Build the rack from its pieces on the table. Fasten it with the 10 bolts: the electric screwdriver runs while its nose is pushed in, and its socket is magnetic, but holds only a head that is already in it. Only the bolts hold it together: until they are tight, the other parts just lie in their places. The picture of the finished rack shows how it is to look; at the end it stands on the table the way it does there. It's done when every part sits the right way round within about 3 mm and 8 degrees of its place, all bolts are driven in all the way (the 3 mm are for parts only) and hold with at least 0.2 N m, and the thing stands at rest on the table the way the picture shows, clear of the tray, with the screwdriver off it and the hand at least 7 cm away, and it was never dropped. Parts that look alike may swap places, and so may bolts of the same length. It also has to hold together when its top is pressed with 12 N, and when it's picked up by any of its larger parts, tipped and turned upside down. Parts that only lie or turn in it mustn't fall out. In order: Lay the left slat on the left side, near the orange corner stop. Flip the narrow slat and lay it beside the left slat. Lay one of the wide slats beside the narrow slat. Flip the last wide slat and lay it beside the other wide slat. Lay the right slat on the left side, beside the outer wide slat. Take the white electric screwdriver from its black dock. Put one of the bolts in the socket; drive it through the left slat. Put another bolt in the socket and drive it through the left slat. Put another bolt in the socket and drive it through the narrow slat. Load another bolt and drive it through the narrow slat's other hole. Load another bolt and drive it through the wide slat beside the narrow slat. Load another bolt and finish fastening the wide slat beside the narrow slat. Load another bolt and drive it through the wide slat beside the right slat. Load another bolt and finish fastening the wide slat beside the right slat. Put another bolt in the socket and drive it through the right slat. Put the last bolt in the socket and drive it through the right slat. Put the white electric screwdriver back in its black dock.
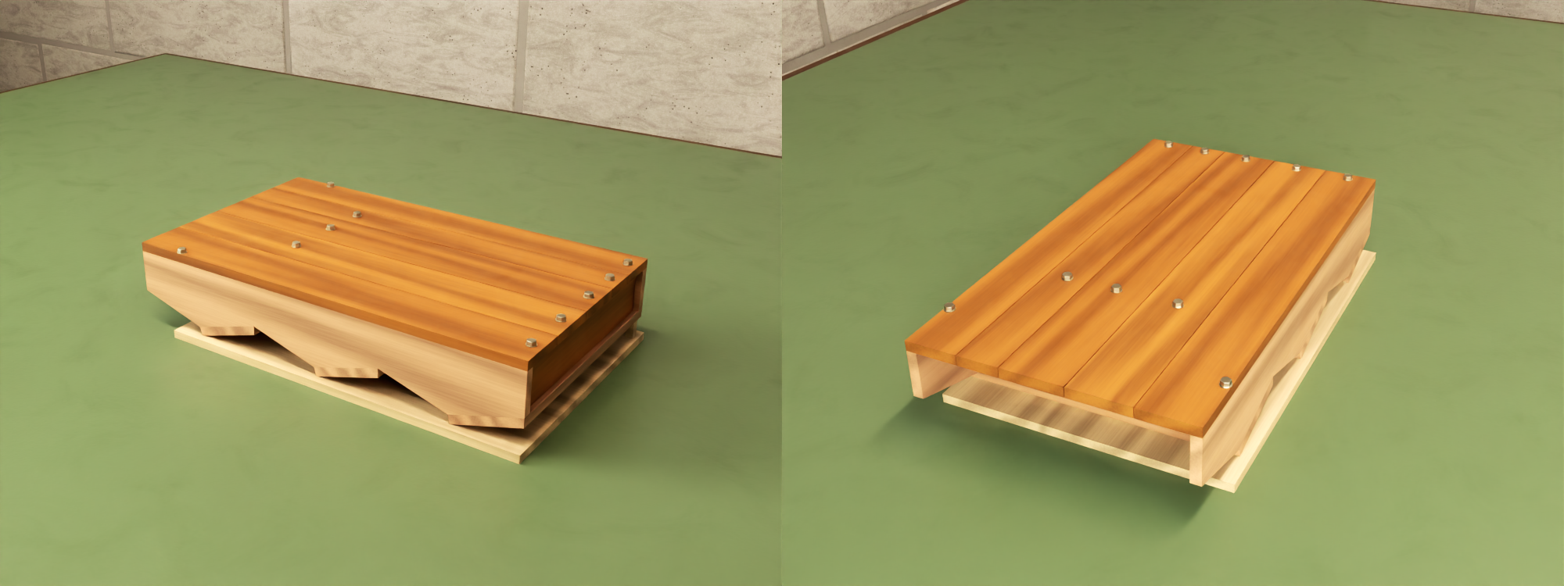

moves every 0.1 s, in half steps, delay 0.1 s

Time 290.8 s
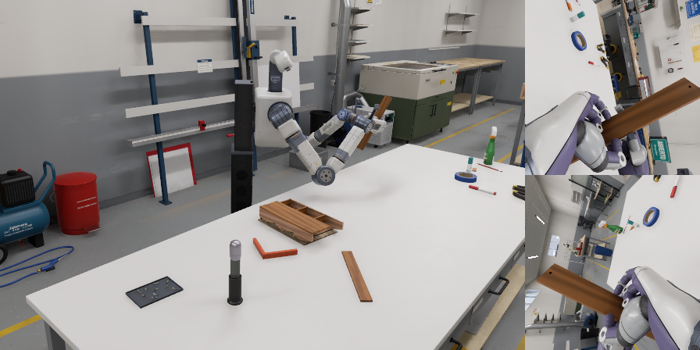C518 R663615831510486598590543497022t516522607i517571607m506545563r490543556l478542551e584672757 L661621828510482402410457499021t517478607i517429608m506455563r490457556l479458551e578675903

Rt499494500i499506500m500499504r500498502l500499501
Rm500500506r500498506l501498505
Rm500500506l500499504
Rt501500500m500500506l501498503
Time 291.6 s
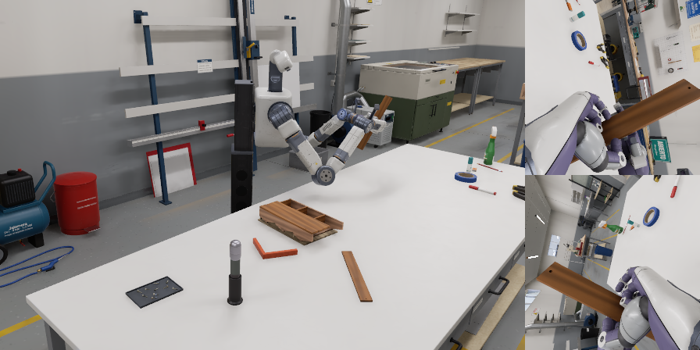C518 R663615831510486598590543497030t516516607i516578607m506544574r490540563l478539558e584672757 L661621827510482402410457499021t517478607i517429608m506455563r490457556l479458551e578675903

R500500494i500501501r500500502
R500500487r500500502
R500500477
R498500465
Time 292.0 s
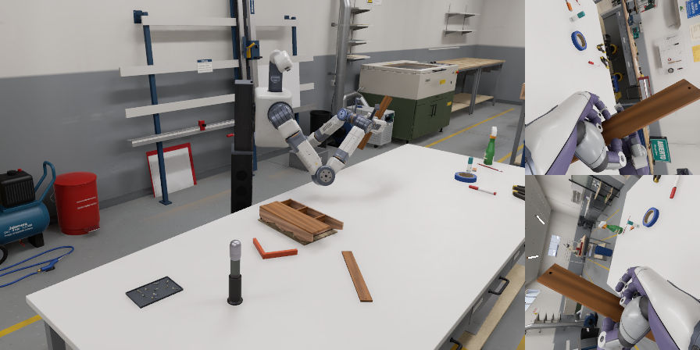C518 R663615829510486598590543498031t516516607i516579608m506544574r490540566l479539560e584672757 L661621828510482402410457499021t517478607i517429608m506455563r490457556l479458551e578675903

R498498449
R497498432
R498498413
R499498396
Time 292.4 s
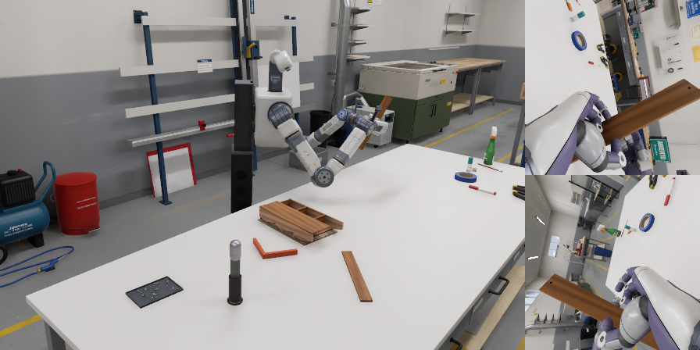C518 R663615818510486598590543497031t516516607i516579608m506544574r490540566l479539560e582672751 L661621828510482402410457499021t517478607i517429608m506455563r490457556l479458551e578675903

R497496388 L500500500502500499500
R490496386 L500500500502502499500
R483498392496498499500 L500502500507510496500
R479500398489494497500 L500506500514518492500
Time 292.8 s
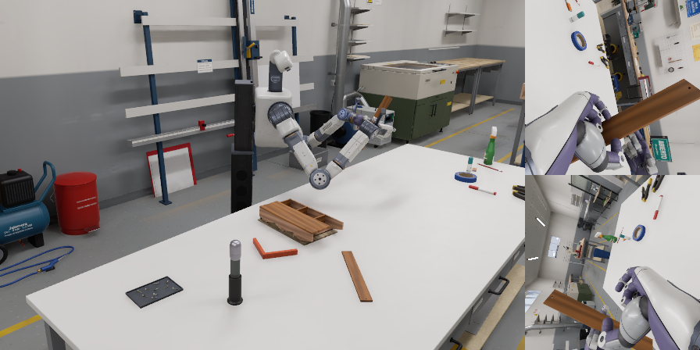C518 R662614797510486599590543497031t516516607i516579608m506544574r490540566l479539560e577670738 L661621827509483402410457499021t517478607i517429608m506455563r490457556l479458551e578675903

R476502411476488495500 L502508501525528484500
R473508420465482494500 L503510503532538480500
R474512433452478491500 L503512503536546473500
R476516440442474488500 L503514503537552468500
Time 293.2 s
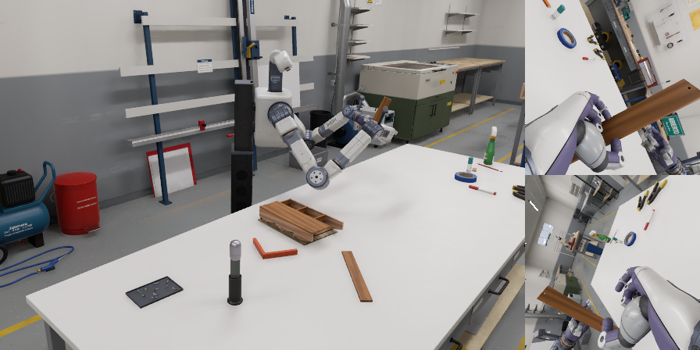C518 R656616779501503600592539498031t516516607i516579608m506544574r490540566l479539560e573664725 L660623828488500401407466512021t517478607i517429608m506455563r490457556l479458551e584668910

R480518447435470484500 L502514499535554463500
R481518449434470482500 L501512498532554459500t500483494
R482518451434470482500 L501514496529554456500
R480518454436470479500 L499514496526554455500
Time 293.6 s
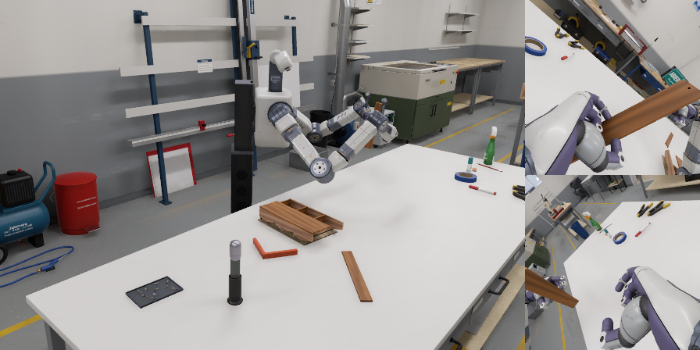C518 R652621769485545588596528502031t516516607i516579608m506544574r490540566l479539560e575651714 L659627828457529414410484539021t517478607i517429608m506455563r490457556l479458551e594657912

R479518456435470477500 L497514497521552452500
R478520459436470475500 L494514495515552452500
R477520457436470473500 L494516495510554449500
R474520455438470472500 L494518495508554448500
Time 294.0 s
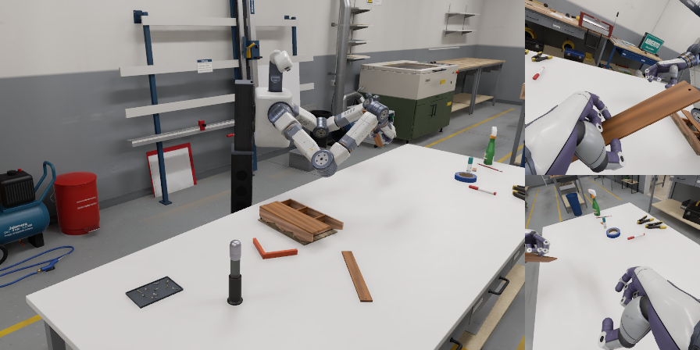C518 R647626759481580556598515512031t516516607i516579608m506544574r490540566l479539560e576641708 L658631828444555438427503568021t516478607i517429608m506455563r490457556l479458551e602648907

R473522456440472472500 L493526496508552450500
R473522458444472473500 L489536497509550454500
R475522466451476475500 L485554498512550455500e514478490
R480518473460480478500 L483572499517550458500
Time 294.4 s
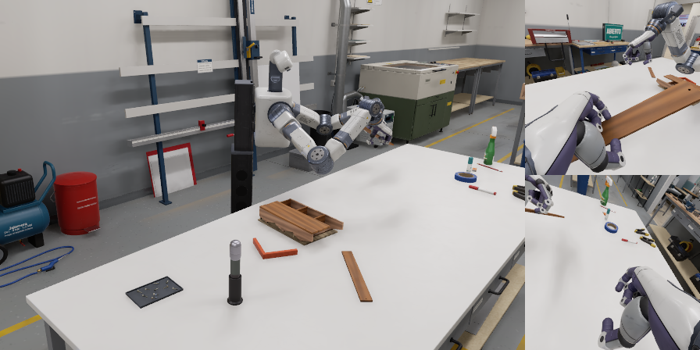C518 R643631748491598517596504527031t516516607i516579608m506544574r490540566l479539560e570635702 L656638828448576461459518590021t516478607i517429608m506455563r490457556l479458551e607642901

R487512483473486485500 L480590502521546456500
R493506490485492492500 L475600501523544456500e494512502
L475598501521540458500
L478586502516536462500
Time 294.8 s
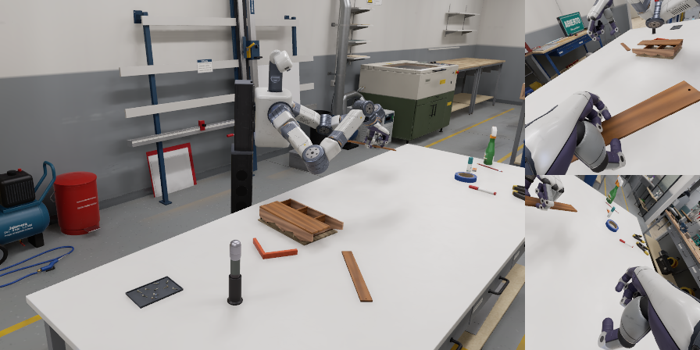C518 R641634745499600500594501535031t516516607i516579608m506544574r490540566l479539560e564634698 L653656829465593487494511599021t516478607i517429608m506455563r490457556l479458551e607642901

L484564501510528470500
L489544499506518479500
L494524500503510489500
hold
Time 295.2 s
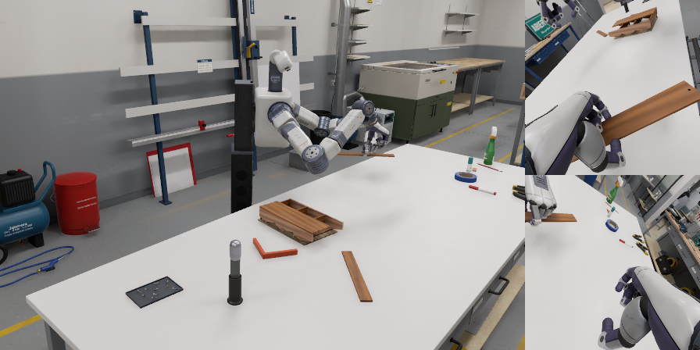C518 R641634745499600500594501535031t516516607i516579608m506544574r490540566l479539560e564633698 L650668829481598499512504599021t516478607i517429608m506455563r490457556l479458551e605645902

R500500500499500498500
hold
hold
hold
